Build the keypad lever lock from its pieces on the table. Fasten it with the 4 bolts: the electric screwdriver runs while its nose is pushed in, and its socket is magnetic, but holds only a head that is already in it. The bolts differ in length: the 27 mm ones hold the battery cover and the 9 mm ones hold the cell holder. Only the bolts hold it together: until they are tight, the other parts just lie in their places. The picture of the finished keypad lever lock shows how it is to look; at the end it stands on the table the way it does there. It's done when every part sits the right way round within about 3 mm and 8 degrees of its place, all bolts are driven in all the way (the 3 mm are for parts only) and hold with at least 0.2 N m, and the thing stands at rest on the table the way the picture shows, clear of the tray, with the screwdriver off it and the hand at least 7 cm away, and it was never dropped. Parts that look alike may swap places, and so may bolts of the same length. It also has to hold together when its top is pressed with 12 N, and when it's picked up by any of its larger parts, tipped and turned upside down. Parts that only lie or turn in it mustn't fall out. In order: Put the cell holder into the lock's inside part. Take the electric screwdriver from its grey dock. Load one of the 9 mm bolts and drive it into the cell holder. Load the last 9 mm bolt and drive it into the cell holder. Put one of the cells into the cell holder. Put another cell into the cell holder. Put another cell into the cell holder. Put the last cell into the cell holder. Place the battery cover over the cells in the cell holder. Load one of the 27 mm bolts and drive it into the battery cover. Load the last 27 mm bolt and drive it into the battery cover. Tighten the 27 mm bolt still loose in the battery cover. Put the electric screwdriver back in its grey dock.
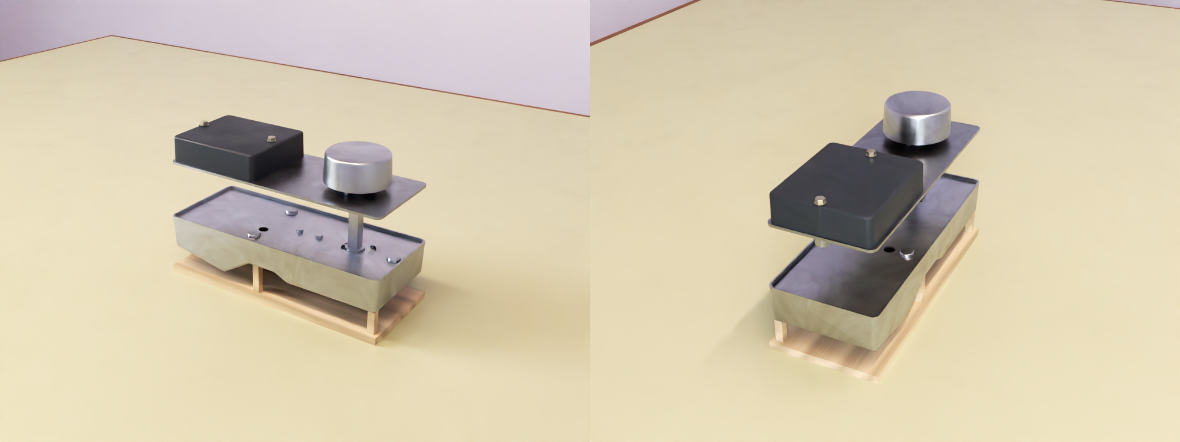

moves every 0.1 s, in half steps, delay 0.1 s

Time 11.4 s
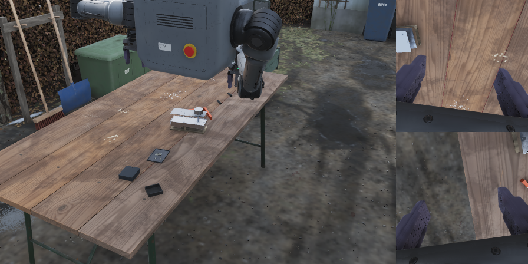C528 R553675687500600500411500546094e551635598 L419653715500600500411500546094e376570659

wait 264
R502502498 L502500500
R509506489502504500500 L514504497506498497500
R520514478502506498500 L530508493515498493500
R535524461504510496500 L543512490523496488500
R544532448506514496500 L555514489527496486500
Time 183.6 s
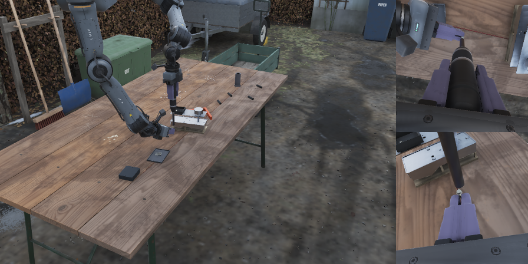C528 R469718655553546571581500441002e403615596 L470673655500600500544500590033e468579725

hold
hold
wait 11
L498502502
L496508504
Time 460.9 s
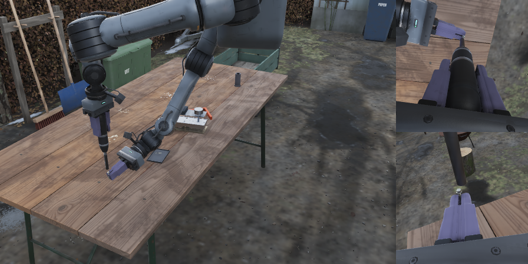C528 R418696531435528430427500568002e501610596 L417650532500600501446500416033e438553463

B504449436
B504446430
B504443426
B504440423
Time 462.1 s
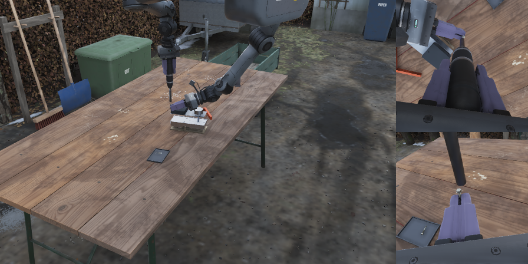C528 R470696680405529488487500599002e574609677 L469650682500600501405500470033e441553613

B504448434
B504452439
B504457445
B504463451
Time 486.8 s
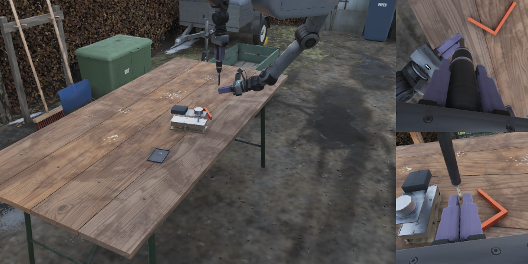C528 R529696732406529521521500598006e631609694 L529650732501600500447500585033e483546685

hold
hold
hold
hold
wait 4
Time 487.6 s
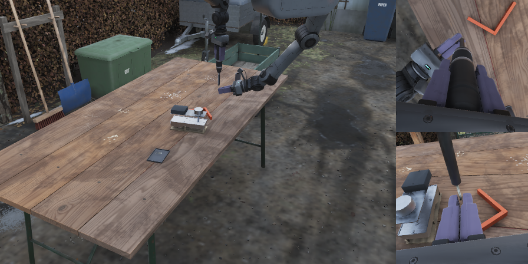C528 R529696732406529521521500598006e631609694 L529650732501600500447500585033e483546685

hold
hold
hold
hold
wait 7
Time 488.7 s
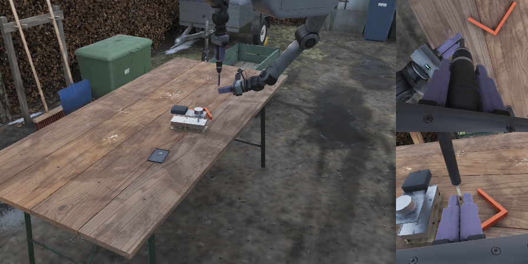C528 R529696732406529521521500598006e631609694 L529650732501600500447500585033e483546685

R500500500500500500507
R512496497 L500494502
R528492494498502500514 L498490502500498500500
R546496500490512499500 L494490501502494500500
R555500509478524496500 L486492499502488498500
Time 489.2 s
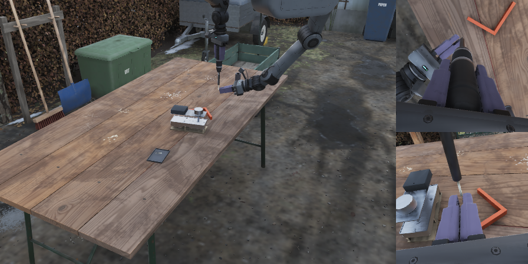C528 R532695731407529521522501598006e636610695 L529649732501600500447500585033e483545685

R552504520467534495500 L472494500504476496500e470496478
R549508532461544493500 L456498502507464493500
R545510532457548494500 L440502499511454491500
R547512532455548492500 L430504498513444489500
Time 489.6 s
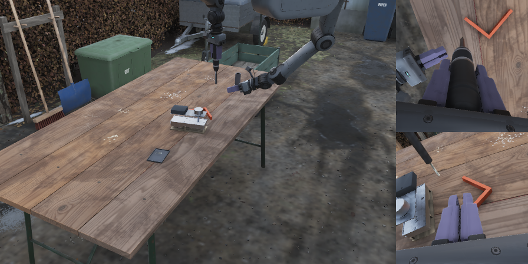C528 R544696735415539536546520586013e651612693 L523648732504600504433499574033e477545680

R549514532457546492500 L421506495511438491500e442510433
R547512530457546492500 L419506489509436493500
R546512526457548492500 L418508483508436495500
R548512526457548492500 L418514479504434498500
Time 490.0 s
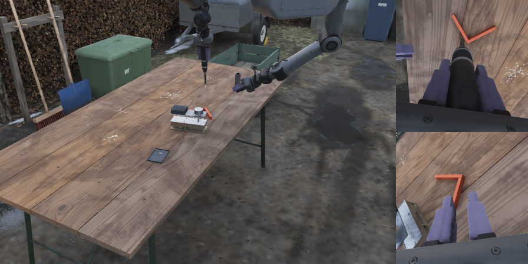C528 R555699743436561547576542549020e659612688 L504650730505598517405500531033e462549662

R548512524457548494500 L420514475500434498500e478506458
R550512526457548494500 L421514471496436498500
R550510520459550495500 L423514464492436499500
R554506517462552497500 L426518460490436497500
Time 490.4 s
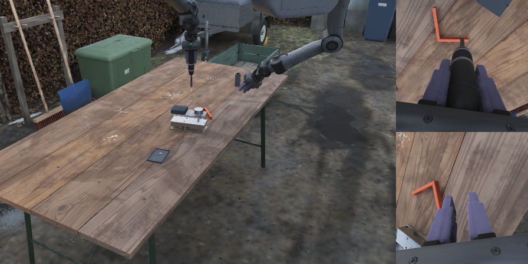C528 R565701747454577545588547509020e659612687 L489653725499598517401501487033e458550655

R557504511464554501500 L430516458488436495500
R557500511466554503500e499512470 L434516457485440493500e490504483
R561500509468556505500 L442516461487448493500
R559496509470556507500 L453516466489458493500
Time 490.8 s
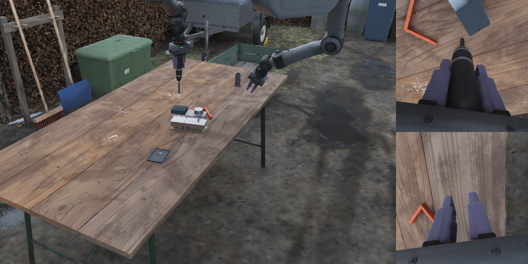C528 R579702751472589535579542455020e659614679 L472658715498600505421501439033e456553649

R561496509473558508500 L470518476494474497500
R563496507475558508500 L487518493498490500500
R565494505477560508500 L498510500
R563492505477560508500e475506462 L500502500500500500500
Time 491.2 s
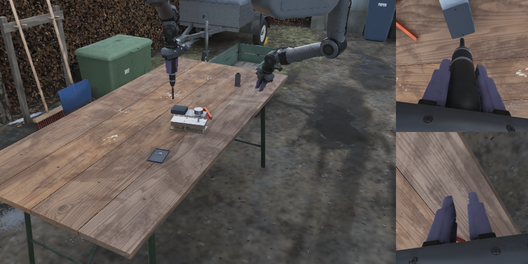C528 R591701752480594528552534422020e657615674 L466662711500600501432500426033e456554648

R561492505477558508500
R561494505475558508500 L498496500
R561494507475558508500
R559494505477556508500
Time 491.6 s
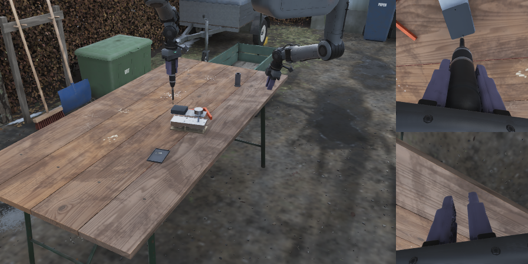C528 R605700753484597518510520402020e651616667 L466662710500600501432500426033e456555648

R551494504480550506500
R543494504482542504500
R529494506488530503500
R516496503492518503500
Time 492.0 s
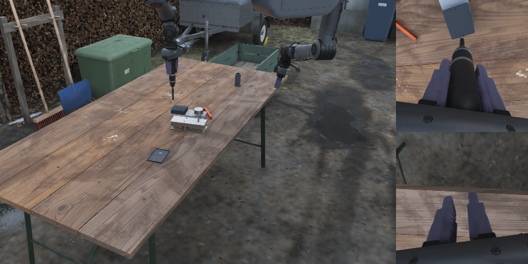C528 R616698754484598508471504404020e643616666 L466662711500600501432500426033e456555648

hold
hold
hold
hold
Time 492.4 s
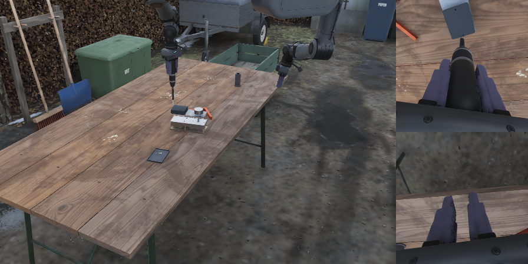C528 R618698754483598506464500407020e641616666 L466662711500600501432500426033e456555648

hold
hold
hold
hold
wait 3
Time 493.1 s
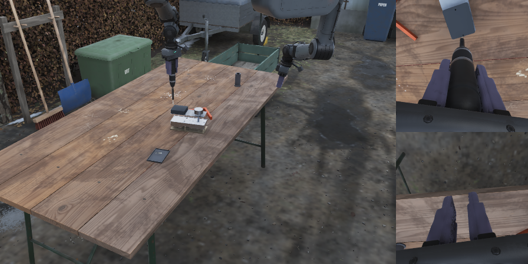C528 R619698754483598506464500407020e641616666 L466662711500600501432500426033e456555648

hold
hold
hold
hold
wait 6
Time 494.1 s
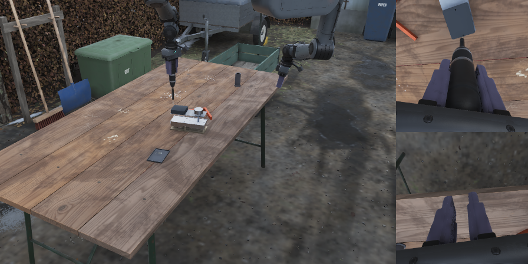C528 R619698754483598506464500407020e641616666 L466662711500600501432500426033e456555648

hold
hold
hold
hold
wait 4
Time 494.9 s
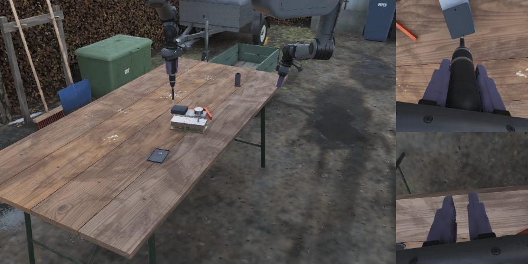C528 R619698754483598506464500407020e641616666 L466662711500600501432500426033e456555648

hold
hold
hold
hold
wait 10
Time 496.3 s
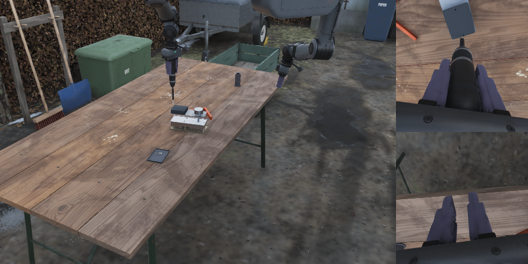C528 R619698754483598506464500407020e641616666 L466662711500600501432500426033e456555648

hold
hold
hold
hold
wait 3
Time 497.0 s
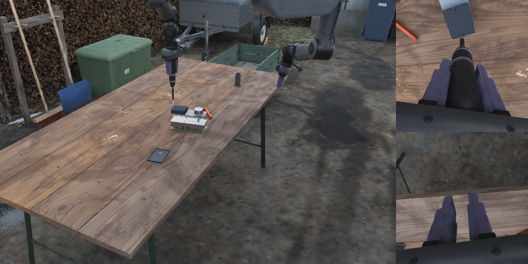C528 R619698754483598506464500407020e641616666 L466662711500600501432500426033e456555648

hold
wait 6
L500504500
L500514498500500498500
L500516496
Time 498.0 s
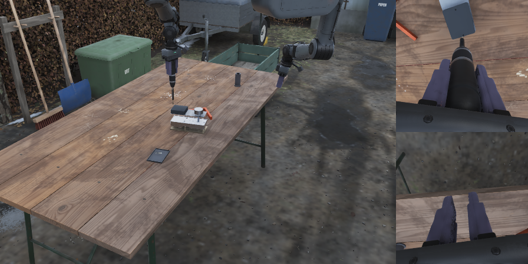C528 R618698754483598506464500407020e641616666 L466663711500600501432500426033e456555648

L498512496
L496506498
L498504500
L500502500
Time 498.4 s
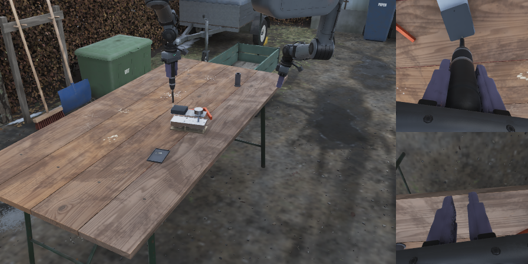C528 R619698754483598506464500407020e641616666 L466666710500600501432501426033e457556648

hold
L500500500
L500502500
L500502500
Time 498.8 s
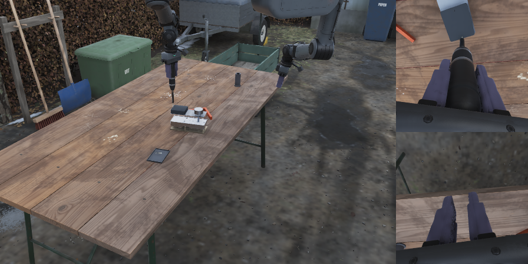C528 R618698754483598506464500407020e641616666 L466667710500600501432501426033e457557648

L500500500
hold
hold
L500498500
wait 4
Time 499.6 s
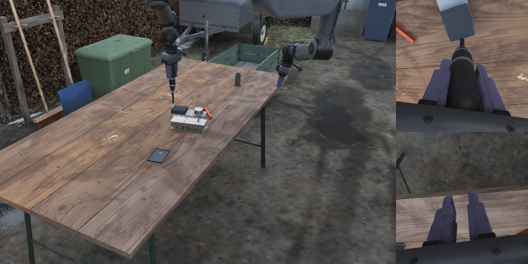C528 R619698754483598506464500407020e641616666 L466667710500600501432501426033e457557648

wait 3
L500502500
L500508502
L500510502
L500508500
L500506500
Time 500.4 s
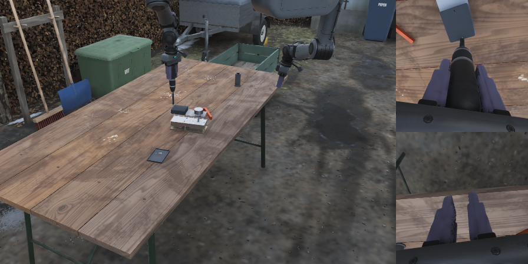C528 R619698754484598506464500407020e641616666 L466669710500600500432501426033e458558649

L500504500
L500502500
L500502500
L500502500
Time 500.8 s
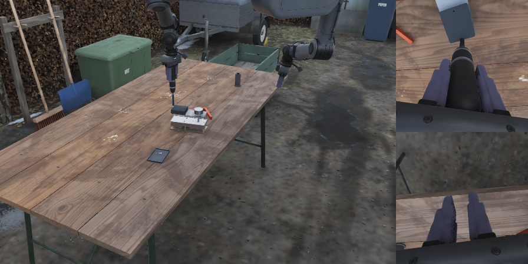C528 R618698754483598506464500407020e641616666 L466671710500600501432501426033e458559649

L500502500
L498502500
L498502500
hold
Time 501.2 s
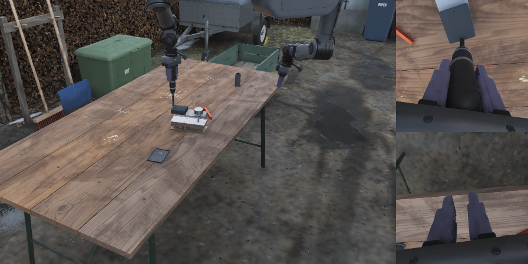C528 R619698754483598506464500407020e641616666 L466671710500600501432501426033e458559650

hold
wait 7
L500498500
L500496500
L500494498
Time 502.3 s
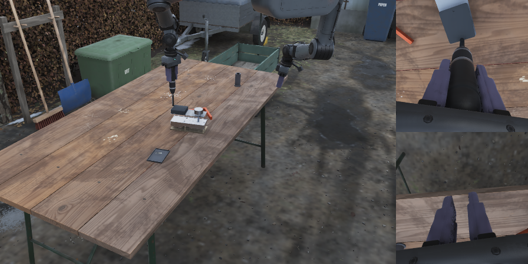C528 R618698754483598506464500407020e641616666 L466672710500600501432501426033e458559649

hold
L500498500
L500500502
L500502502
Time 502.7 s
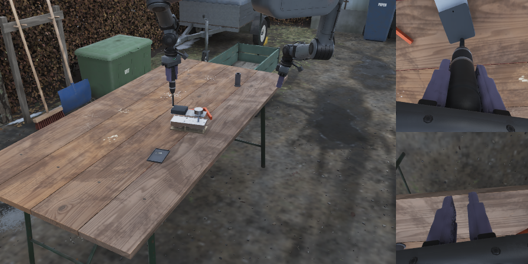C528 R618698754483598506464500407020e641616666 L466671709500600501432501426033e458559649

hold
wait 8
L500498500
L500496500
L500494500
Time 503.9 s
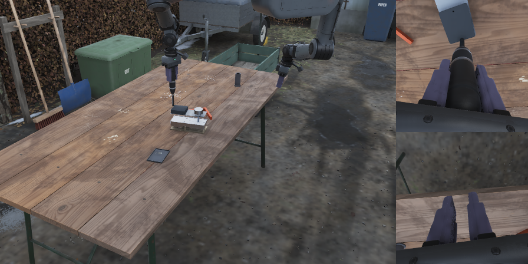C528 R619698754483598506464500407020e641616666 L466671710500600501432501426033e458559649

hold
L498498500
L498500500
L498502500
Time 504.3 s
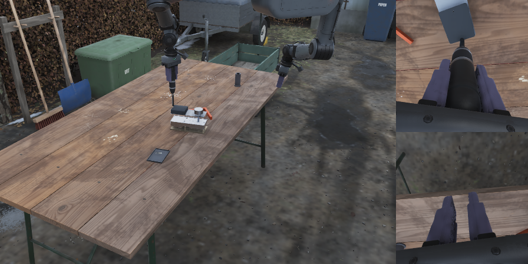C528 R619698754483598506464500407020e641616666 L466671709500600501432501426033e458559649

hold
L500500500
hold
hold
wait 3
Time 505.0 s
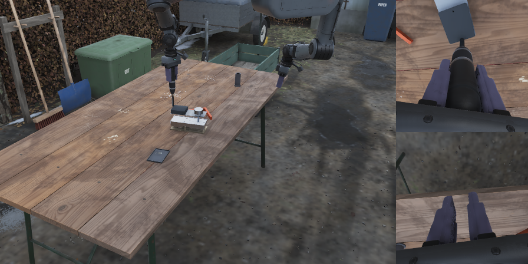C528 R618698754483598506464500407020e641616666 L466672709500600501432501426033e458560649

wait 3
L500502500
L500504500
L500508500e503498508
L500510500
L500508500
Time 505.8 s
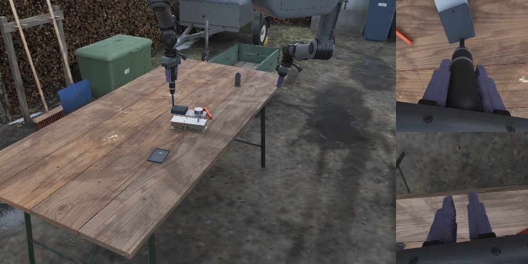C528 R618698754483598506464500407020e641616666 L466672710501600500432501426033e458559650

L500508500
hold
hold
hold
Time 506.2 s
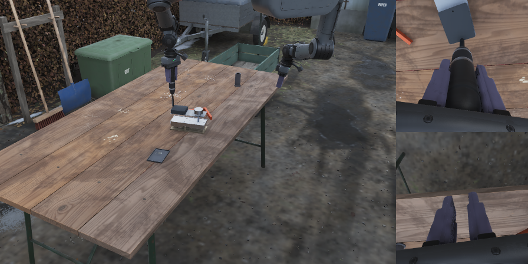C528 R618698755483598506464500407020e641616666 L465673710501600500432501426033e459559650

hold
hold
hold
hold
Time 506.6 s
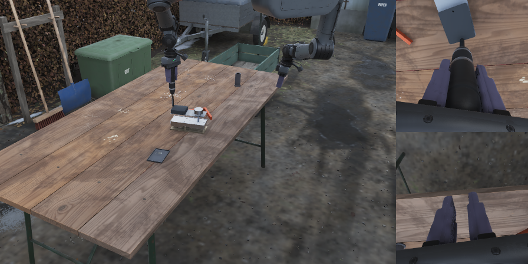C528 R618698755483598506464500407020e641616666 L465673710501600500432501426033e459559650

L502506500
hold
hold
L502506498
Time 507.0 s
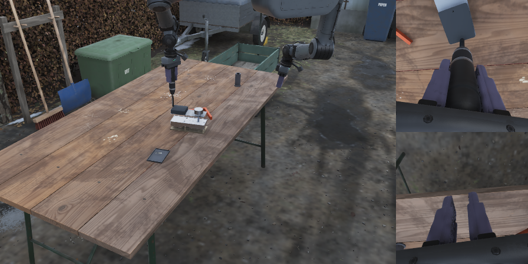C528 R618698755483598506464500407020e641616666 L466673710501600500432501426033e459559650

hold
hold
L500506500
hold
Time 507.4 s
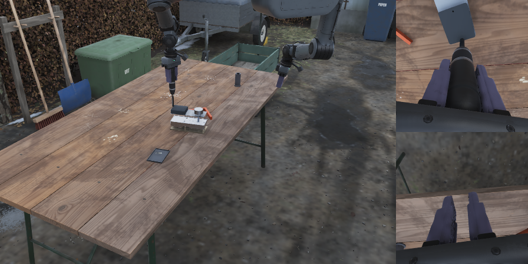C528 R618698755483598506464500407020e641616666 L466673710501600500432501426033e459559650

hold
L502506500
hold
hold
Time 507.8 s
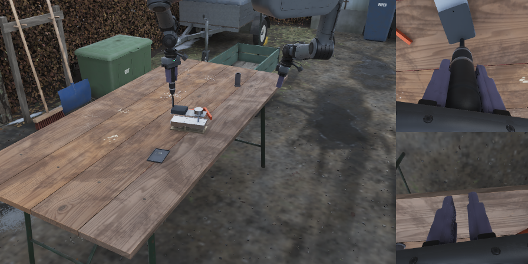C528 R618698754483598506464500407020e641616666 L466673710501600500432501426033e459559650

hold
hold
L502506500
hold
